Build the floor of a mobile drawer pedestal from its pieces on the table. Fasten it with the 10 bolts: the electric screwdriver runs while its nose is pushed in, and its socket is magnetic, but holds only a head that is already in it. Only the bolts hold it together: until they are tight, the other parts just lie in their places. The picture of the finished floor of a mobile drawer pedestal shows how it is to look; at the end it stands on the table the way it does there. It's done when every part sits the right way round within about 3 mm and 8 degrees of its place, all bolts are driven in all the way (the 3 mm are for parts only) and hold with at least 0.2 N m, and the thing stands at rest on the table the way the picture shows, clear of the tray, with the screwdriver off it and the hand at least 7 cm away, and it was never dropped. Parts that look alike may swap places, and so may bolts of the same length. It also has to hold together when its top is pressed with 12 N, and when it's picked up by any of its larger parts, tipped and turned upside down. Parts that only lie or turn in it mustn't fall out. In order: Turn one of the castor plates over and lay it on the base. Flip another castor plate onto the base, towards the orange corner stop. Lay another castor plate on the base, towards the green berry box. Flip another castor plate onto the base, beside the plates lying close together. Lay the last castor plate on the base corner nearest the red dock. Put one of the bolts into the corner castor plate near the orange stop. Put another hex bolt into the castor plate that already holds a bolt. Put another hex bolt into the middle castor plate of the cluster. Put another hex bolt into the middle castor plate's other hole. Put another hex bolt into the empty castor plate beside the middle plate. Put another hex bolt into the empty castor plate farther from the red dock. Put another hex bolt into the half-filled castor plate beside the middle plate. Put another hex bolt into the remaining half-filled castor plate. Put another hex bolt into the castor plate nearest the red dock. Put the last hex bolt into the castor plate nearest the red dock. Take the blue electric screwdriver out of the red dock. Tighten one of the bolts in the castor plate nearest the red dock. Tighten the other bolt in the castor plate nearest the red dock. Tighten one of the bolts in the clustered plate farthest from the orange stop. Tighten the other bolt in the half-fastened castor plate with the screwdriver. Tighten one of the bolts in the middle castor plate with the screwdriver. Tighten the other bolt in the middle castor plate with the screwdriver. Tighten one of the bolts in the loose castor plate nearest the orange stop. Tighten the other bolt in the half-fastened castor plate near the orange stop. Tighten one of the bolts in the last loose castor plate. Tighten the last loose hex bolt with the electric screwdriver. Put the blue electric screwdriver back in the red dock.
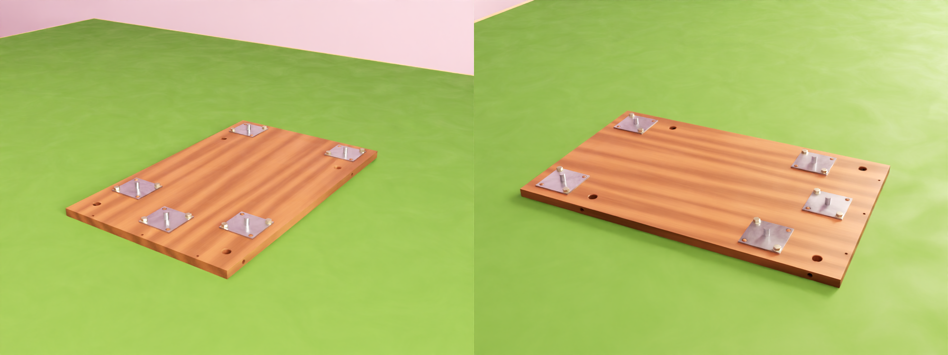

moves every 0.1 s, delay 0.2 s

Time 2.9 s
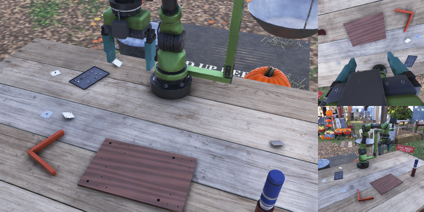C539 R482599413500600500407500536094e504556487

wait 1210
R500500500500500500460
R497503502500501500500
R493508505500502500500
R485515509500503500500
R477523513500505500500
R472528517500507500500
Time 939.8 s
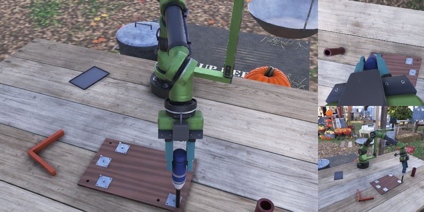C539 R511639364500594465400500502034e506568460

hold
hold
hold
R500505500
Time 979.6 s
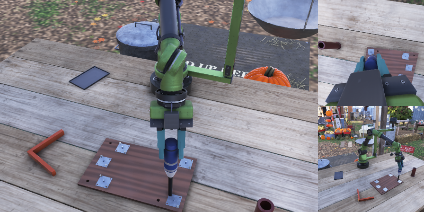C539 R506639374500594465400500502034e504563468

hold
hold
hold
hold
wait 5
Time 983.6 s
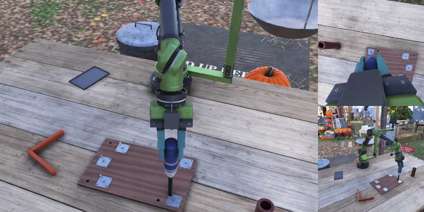C539 R506639374500594465400500502034e504563468

hold
hold
hold
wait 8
R498504500500500499500
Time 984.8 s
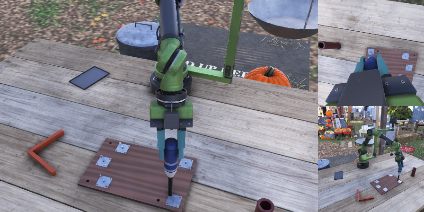C539 R506639374500594465400500502034e504563468

R491501501499500495500
R484500501499500490500
R477501500500500486500
R474503500500500484500
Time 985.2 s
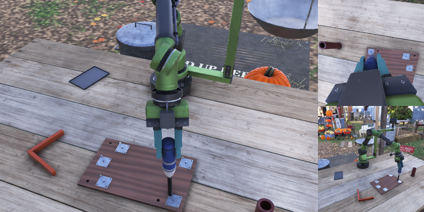C539 R504639374505593464400506502034e503563469

R473505501499500483500
R475506502499500484500
R479506501500500486500
R483504500500500489500
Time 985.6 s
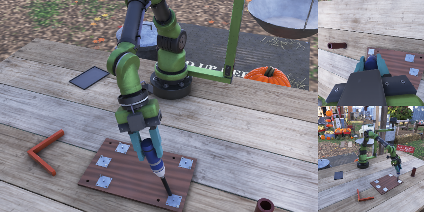C539 R493640374528589464405530501034e492566468

R490500500500500494500
R496495500500500498500
R499491500
R497488501
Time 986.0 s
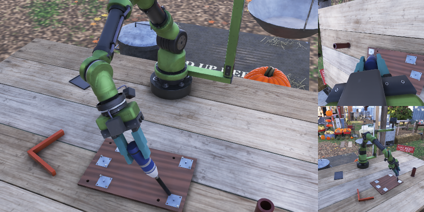C539 R487641374539584463410543501034e483570467

R492486502501501504500
R485486503501501508500
R479487504501500511500
R475490506501500513500
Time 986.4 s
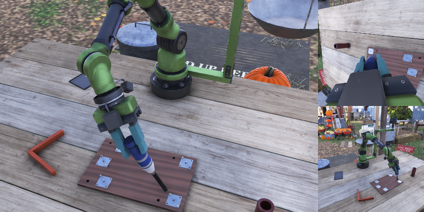C539 R485637375536586464408539502034e484569468

R474492507500500514500
R474494507500501514500
R475496507500501514500
R477497506500501513500
